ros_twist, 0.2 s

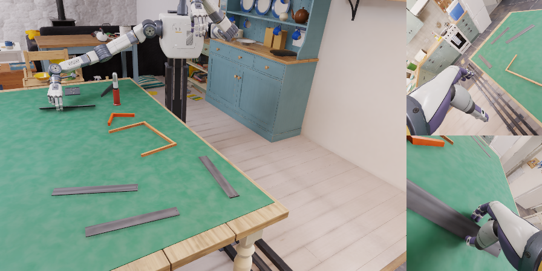R 319 -782 18, 3 0 -100, 100 4 3, 45, tips 15 16 124, 23 76 125, 6 76 125, -10 40 66, -22 39 59. L 587 -45 504, 0 0 -100, -100 0 0, 96, tips 15 12 123, 21 -106 124, 4 -106 125, -13 -107 122, -28 -104 102. Base. Camera 2101 -439 733, -85 27 -46, 27 96 6

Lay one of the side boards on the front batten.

right_twist: {linear: {x: -0.008, y: -0.001, z: -0.002}, angular: {x: 0.00, y: 0.00, z: 0.00}}
right_gripper: {position: 0.042}
right_thumb: {thumb_x: 0.000, thumb_y: 0.000, thumb_z: 0.005}
right_index: {index_x: 0.000, index_y: 0.000, index_z: 0.000}
right_middle: {middle_x: 0.000, middle_y: 0.000, middle_z: 0.000}
right_ring: {ring_x: 0.000, ring_y: 0.000, ring_z: 0.000}
right_little: {little_x: 0.000, little_y: 0.000, little_z: 0.000}
left_twist: {linear: {x: 0.000, y: 0.000, z: 0.000}, angular: {x: 0.00, y: 0.00, z: 0.00}}
left_gripper: {position: 0.096}
left_thumb: {thumb_x: 0.000, thumb_y: 0.000, thumb_z: 0.000}
left_index: {index_x: 0.000, index_y: 0.000, index_z: 0.000}
left_middle: {middle_x: 0.000, middle_y: 0.000, middle_z: 0.000}
left_ring: {ring_x: 0.000, ring_y: 0.000, ring_z: 0.000}
left_little: {little_x: 0.000, little_y: 0.000, little_z: 0.000}
cmd_vel: {linear: {x: 0.000, y: 0.000}, angular: {z: 0.00}}
